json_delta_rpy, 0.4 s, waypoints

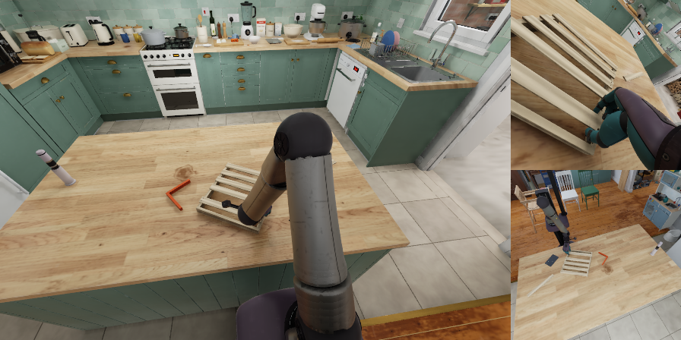R 476 76 42, 0 0 -100, 88 -47 0, 19, tips 15 22 124, 15 70 126, 7 43 74, -10 40 66, -21 39 60. Base. Camera 23 144 790, 70 -9 -71, -13 -99 0

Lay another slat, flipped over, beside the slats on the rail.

{"arm": {"rotation": {"roll": 0.1, "pitch": 0.0, "yaw": 0.5}, "grip": 0.03, "thumb": {"thumb_x": 0.0, "thumb_y": 7.0, "thumb_z": -1.2}, "index": {"index_x": 0.4, "index_y": -9.1, "index_z": -2.1}, "middle": {"middle_x": 0.0, "middle_y": 0.0, "middle_z": -2.5}, "ring": {"ring_x": 0.0, "ring_y": 0.0, "ring_z": -2.5}, "little": {"little_x": 0.5, "little_y": 0.0, "little_z": -2.0}}, "base": {"forward": 0.0, "left": -0.4, "turn_left": 0.0}}
